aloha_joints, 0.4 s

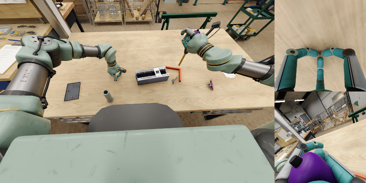R joints 75 72 -87 123 -10 -36 -96, 596 -273 313, 93 36 -3, 13 -43 -90, 10, tips 0 1 137, -14 -8 57, 19 -13 85. L joints 88 21 -119 76 -104 71 -142, 560 141 -1, 0 0 -100, -100 -7 0, 14, tips 0 15 132, 13 -8 132, -13 -7 132. Torso joints 333. Base. Camera 92 -5 590, 49 -2 -87, -5 -100 0
[1.538, 0.364, -2.081, 1.326, -1.810, 1.242, -2.470, 0.10, 0.000, 0.015, 0.132, 0.013, -0.008, 0.132, -0.013, -0.007, 0.132, 1.312, 1.253, -1.526, 2.148, -0.170, -0.631, -1.678, 0.07, 0.000, 0.001, 0.137, -0.014, -0.008, 0.057, 0.019, -0.013, 0.085, 0.333, 0.000, 0.000, 0.000]

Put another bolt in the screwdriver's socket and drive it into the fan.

[1.535, 0.364, -2.082, 1.327, -1.811, 1.240, -2.468, 0.00, 0.000, 0.010, 0.129, 0.005, -0.003, 0.128, -0.006, -0.004, 0.128, 1.322, 1.255, -1.533, 2.151, -0.152, -0.630, -1.691, 0.00, 0.000, 0.003, 0.136, 0.014, 0.013, 0.021, -0.021, 0.000, 0.022, 0.333, 0.000, 0.000, 0.000]
